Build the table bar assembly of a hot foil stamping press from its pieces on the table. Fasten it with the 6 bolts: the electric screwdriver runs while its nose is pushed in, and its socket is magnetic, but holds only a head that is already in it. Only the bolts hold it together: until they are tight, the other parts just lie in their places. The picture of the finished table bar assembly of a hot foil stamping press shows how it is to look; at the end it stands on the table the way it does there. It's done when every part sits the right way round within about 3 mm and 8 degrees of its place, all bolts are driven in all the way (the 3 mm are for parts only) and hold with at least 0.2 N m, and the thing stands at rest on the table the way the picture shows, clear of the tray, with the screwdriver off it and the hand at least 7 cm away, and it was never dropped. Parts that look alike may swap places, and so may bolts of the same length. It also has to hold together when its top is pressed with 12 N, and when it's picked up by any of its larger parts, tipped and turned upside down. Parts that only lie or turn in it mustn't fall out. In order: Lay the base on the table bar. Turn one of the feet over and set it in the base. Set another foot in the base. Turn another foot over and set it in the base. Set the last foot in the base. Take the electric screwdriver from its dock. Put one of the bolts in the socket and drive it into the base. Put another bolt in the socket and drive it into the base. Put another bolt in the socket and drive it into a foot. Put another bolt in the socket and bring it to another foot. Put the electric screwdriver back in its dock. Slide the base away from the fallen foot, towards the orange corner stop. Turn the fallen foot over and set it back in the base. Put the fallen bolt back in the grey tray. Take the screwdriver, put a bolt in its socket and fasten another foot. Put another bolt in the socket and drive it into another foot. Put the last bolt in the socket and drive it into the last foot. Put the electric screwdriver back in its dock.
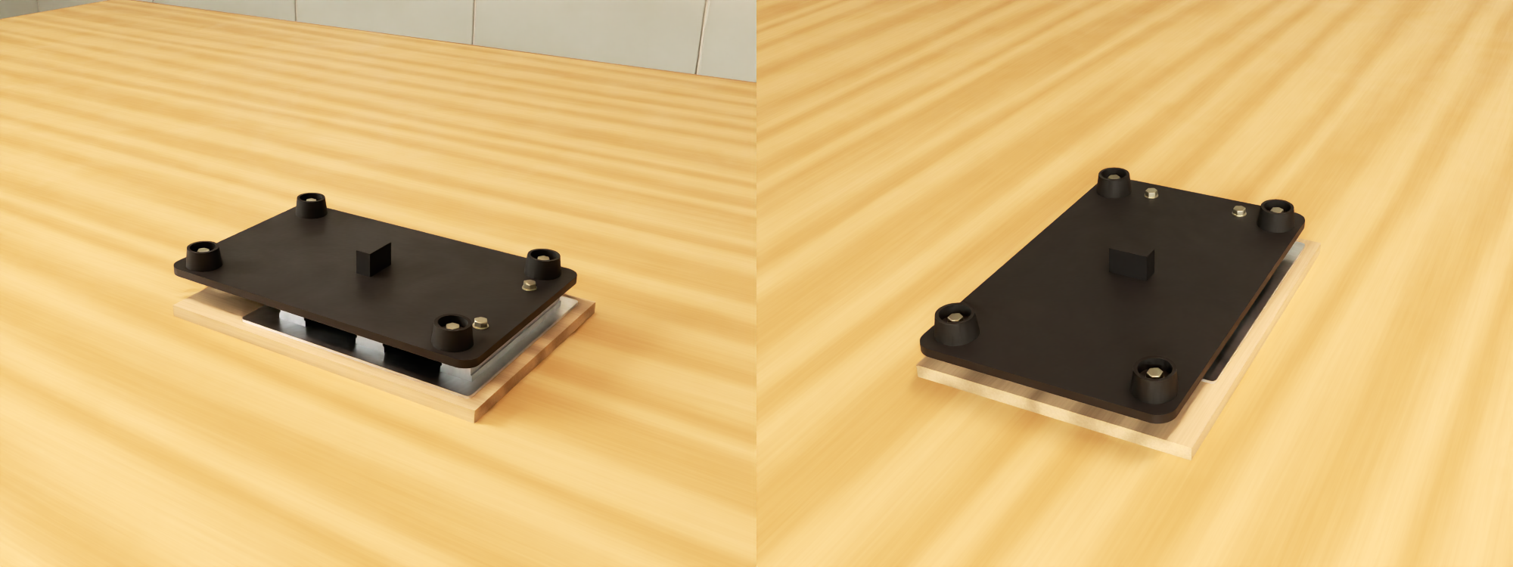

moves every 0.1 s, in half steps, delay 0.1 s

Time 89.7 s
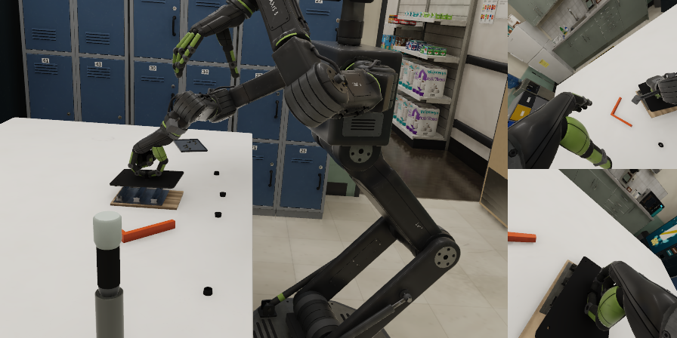C518 R439611559501600500400501510000t518538606i519557608m506545563r490543556l478542551e479574632 L479533512501600500598500521096t515512623i521394624m504394625r487393622l472396602e532533466

hold
hold
hold
hold
hold
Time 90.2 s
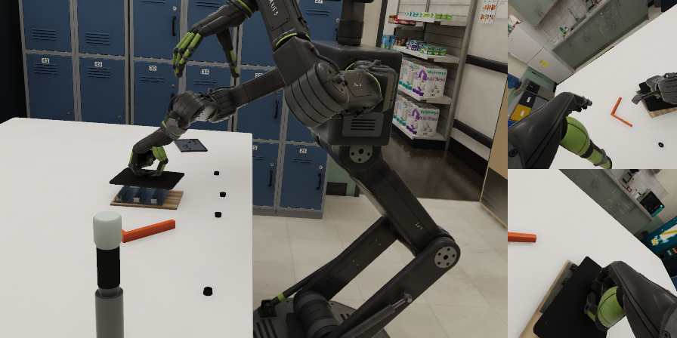C518 R439611559501600500400501510000t519538606i519557608m506545563r490543556l478542551e479574632 L480533511501600500598500521096t515512623i521394624m504394625r487393622l472396602e532533466

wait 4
R504498499498498502500
R509504495497494507500
R515510490495492509500
R517510490495490509500
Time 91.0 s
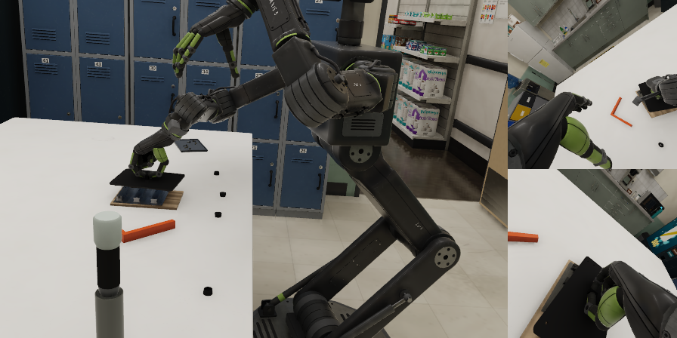C518 R440612559499600500400499508000t519538606i519557608m506545563r490543556l478542551e480575632 L479533511501600500598500521096t515512623i521394624m504394625r487393622l472396602e532533466

R513510492495490509500
R511510494497492507500
R508510499
R504508501
